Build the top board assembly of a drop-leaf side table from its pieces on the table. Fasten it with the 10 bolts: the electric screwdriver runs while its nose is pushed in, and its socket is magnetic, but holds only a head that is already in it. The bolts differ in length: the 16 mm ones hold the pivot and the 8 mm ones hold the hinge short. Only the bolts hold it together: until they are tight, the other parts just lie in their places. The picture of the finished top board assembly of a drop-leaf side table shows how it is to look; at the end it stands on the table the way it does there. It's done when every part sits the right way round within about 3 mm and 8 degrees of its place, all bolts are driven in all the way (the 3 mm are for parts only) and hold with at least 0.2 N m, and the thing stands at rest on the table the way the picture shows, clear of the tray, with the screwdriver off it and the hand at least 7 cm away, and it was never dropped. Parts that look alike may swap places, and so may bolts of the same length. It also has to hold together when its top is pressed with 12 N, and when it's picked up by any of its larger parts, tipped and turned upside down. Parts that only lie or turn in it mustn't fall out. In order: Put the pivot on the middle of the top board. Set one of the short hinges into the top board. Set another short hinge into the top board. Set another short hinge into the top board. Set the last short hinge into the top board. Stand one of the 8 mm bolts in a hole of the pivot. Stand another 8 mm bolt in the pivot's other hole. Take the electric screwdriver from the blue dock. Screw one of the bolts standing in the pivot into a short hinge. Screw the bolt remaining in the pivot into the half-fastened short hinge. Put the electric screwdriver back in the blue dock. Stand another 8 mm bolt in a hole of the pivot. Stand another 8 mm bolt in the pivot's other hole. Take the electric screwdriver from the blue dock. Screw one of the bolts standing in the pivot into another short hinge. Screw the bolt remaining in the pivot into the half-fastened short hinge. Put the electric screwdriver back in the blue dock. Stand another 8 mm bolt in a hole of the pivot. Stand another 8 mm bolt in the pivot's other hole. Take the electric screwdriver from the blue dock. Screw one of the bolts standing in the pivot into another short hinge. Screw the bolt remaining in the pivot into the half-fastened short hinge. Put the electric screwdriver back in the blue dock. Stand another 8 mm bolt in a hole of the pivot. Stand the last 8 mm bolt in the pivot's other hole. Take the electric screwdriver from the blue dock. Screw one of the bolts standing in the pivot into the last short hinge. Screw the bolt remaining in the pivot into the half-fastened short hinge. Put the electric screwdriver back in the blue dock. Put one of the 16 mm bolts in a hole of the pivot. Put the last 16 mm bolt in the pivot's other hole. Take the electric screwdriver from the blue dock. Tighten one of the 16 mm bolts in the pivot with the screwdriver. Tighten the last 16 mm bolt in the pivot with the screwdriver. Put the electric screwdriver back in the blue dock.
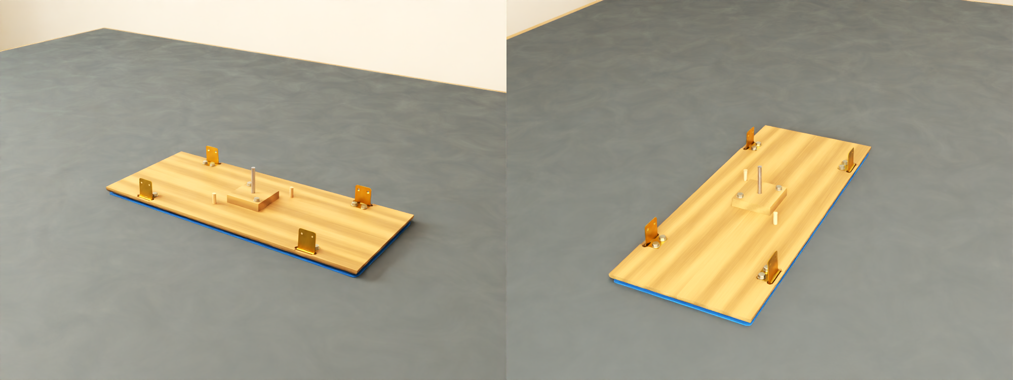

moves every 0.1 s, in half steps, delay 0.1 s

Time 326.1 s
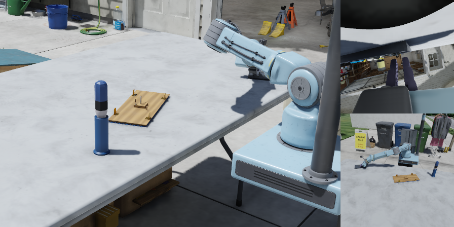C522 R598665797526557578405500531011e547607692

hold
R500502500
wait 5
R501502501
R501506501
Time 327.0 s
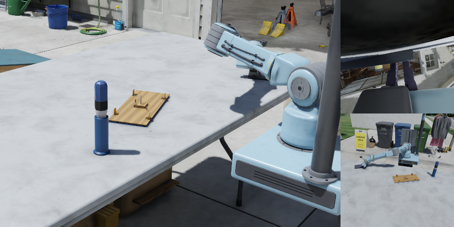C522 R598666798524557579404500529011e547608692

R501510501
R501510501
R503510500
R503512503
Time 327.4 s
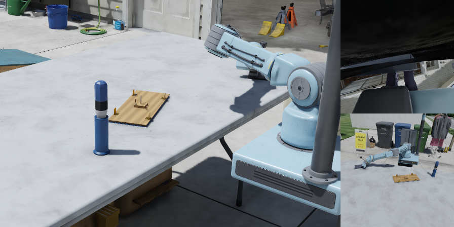C522 R598668798524557579404500529011e547610692

R500500500
hold
hold
hold
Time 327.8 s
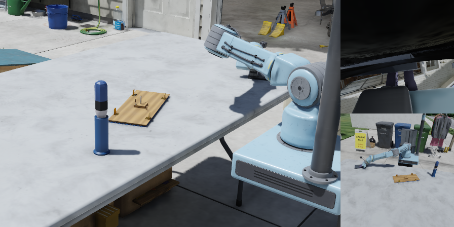C522 R598667798524557579404500529011e547610692

hold
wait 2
R500500500500500500489
hold
hold
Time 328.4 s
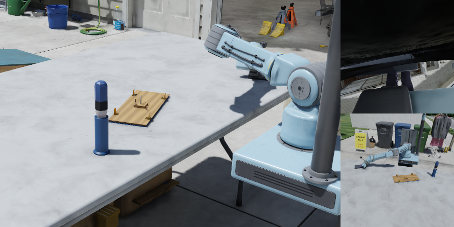C522 R598668798524557579404500529006e547610692

hold
hold
hold
hold
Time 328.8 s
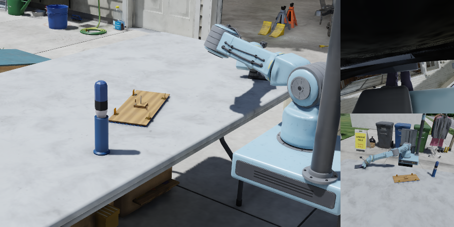C522 R598668798524557579404500529006e547610692

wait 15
R500498500
R499476499500498500500
R497450497499494501500
R488434487494480503500
R477432475490466501500
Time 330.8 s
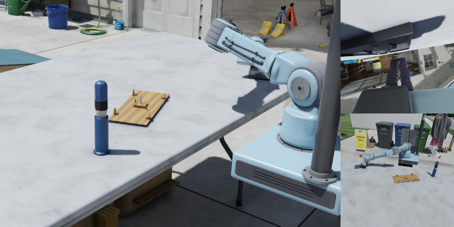C522 R597658797518558579402500522006e547601691

R463448464487458501500
R450470456487454501500e496448482
R445488453487452501500
R445496453486452500500
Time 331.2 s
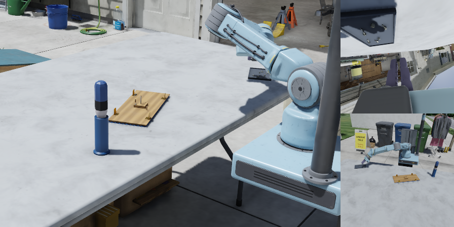C522 R589651789495564576400501494006e546592688

R446498452484450498500
R450502453485450495500e511464495
R455502455486452494500
R453500456486450494500
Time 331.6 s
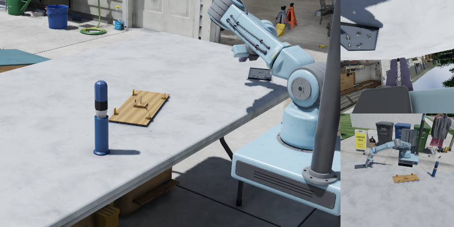C522 R577650777469573561411501454006e548581685

R453500459486448494500
R454502461487448493500
R457504461489448491500
R459504462489448488500
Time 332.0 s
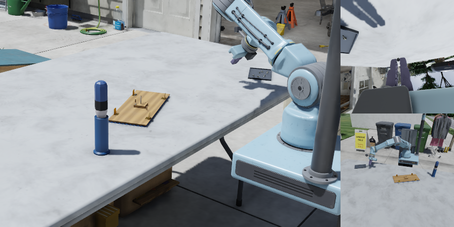C522 R568651769456579542431500427006e552576685

R459502465490450487500e504492499
R457502463490448487500
R457500461493448487500
R461498462496450487500
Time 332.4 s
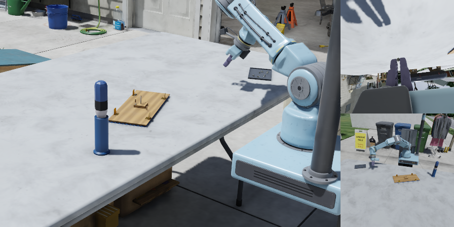C522 R558651760452586516468500405006e553572684

R460500461496450487500
R460502461498448486500
R463500461499448484500
R460496461499450484500e479496481
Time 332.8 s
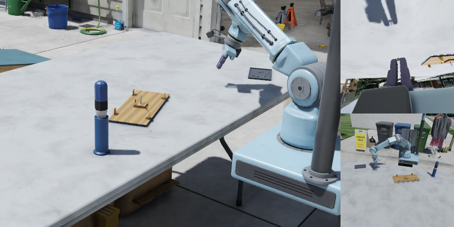C522 R551651752457590500502500400006e552570682

R460496463500450486500
R459498465503450486500
R461500465505450487500
R460500463506450486500
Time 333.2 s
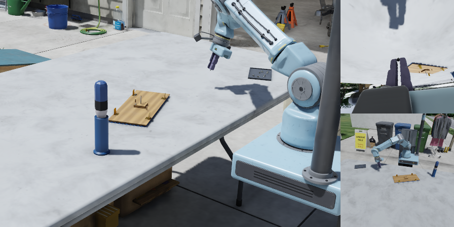C522 R541650743472595486544500410006e547569676

R460498463507450487500
R460496463509450489500
R461500465509450489500e468492464
R459504465510450490500
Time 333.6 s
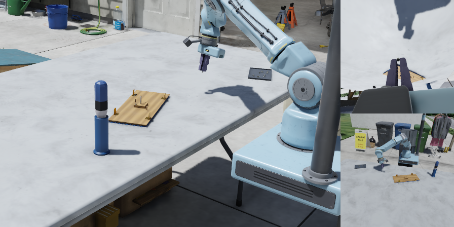C522 R533650735486598484574500433006e541566669

R460506463512450492500
R461502462512450492500
R462502459513450493500
R462502459514450495500
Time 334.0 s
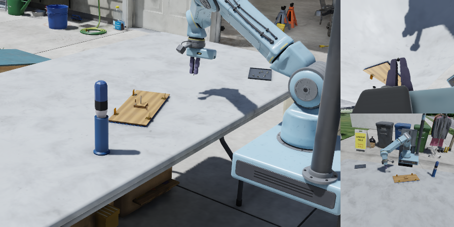C522 R525651728496599489592500461006e537564662

R463500458513450496500
R460498458513452496500
R459498459514452498500e486480450
R456498459514450500500
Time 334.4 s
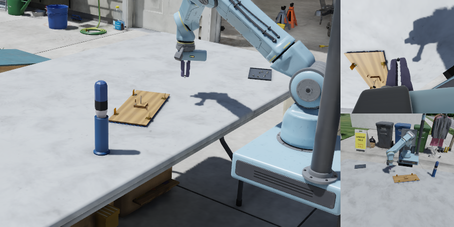C522 R517651719501600499600499498006e533559652

R457498461514452503500
R457498461514452503500
R455500458514452503500
R455502455513450505500
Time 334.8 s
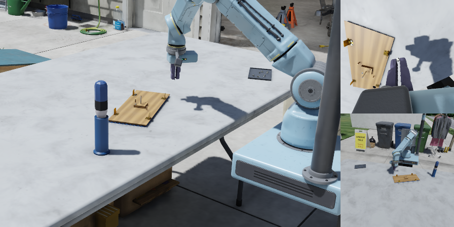C522 R506651709496599510592499539006e533553641

R455502452513452507500
R452502449511452509500
R451502448511452509500e510480479
R452502449508454509500
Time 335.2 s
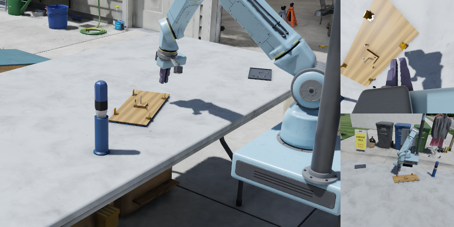C522 R497651699487598515575499566006e535549638

R449508449508458509500
R453514453507464510500
R466526464504470507500
R477536475503476506500
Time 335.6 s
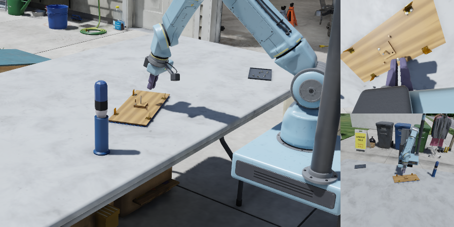C522 R487653688476596515551499586006e537547636

R486540488501484504500
R496534496501490504500
R501520499
R501506499
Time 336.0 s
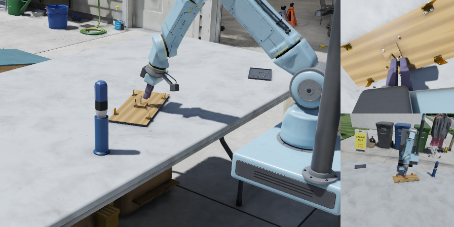C522 R485661686472595514542499591006e536550642

hold
hold
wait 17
R500504500
R501506501
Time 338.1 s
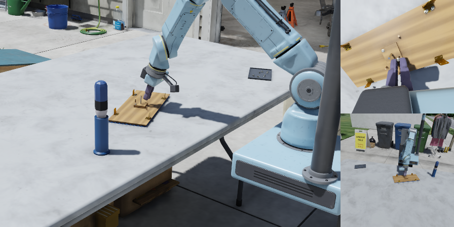C522 R485661686471595514542499591006e537550643

R501508501
R501508501
R501508501
R501508501
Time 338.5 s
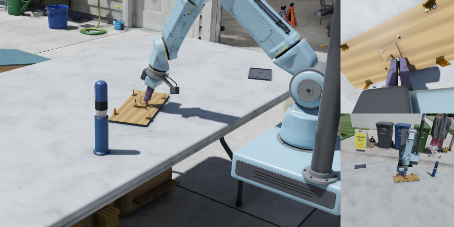C522 R485663686471595514542499591006e536551644

R500508500
R500508500
R500508500
R501506501
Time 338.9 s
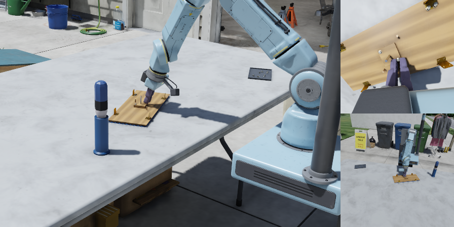C522 R485665686471595514542499591006e536552645

R501506501
R500500500
hold
hold
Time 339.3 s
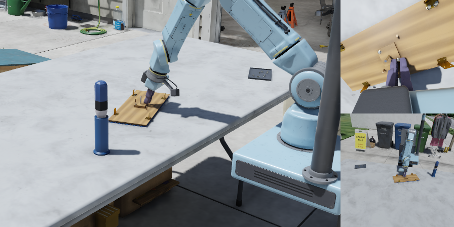C522 R485665686471595514542499591006e536552645

hold
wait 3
R500500500500500500514
R500500500500500500505
hold
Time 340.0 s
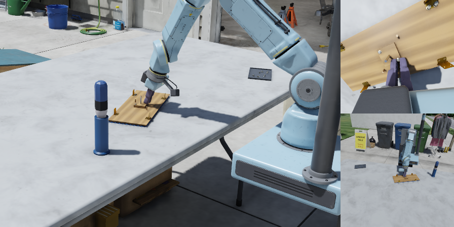C522 R485665686471595514542499591011e536552645

hold
hold
hold
R499498499
R499496499
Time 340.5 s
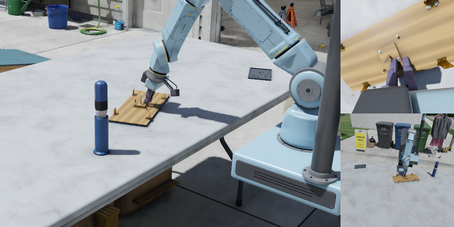C522 R485665686471595514542499591011e536552645

R499490499
R499484499
R501480499
R501478501
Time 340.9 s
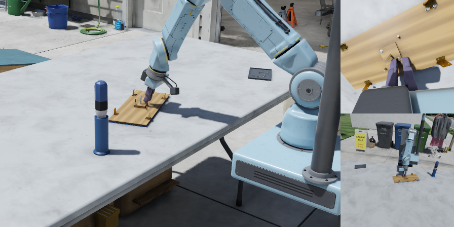C522 R485662686471595514542499591011e537550643

R500478503
R499486501
hold
R500500500
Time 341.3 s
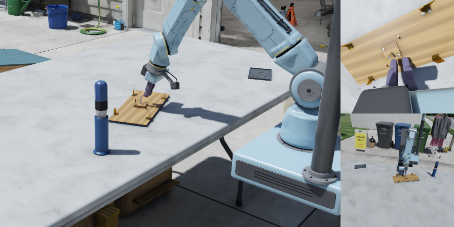C522 R485659686471595514542499591011e538548642

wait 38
R499482499
R496456493500498500500
R490446466500494497500
R481456433497490494500
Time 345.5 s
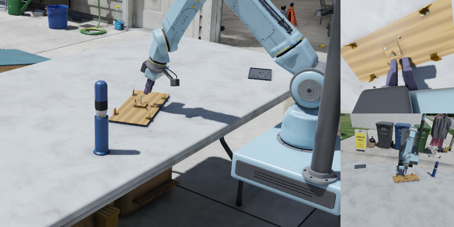C522 R484654686471595514541499591011e539546640

R476464413496486490500
R476460410495482489500
R478458410496480487500
R481460416496480487500
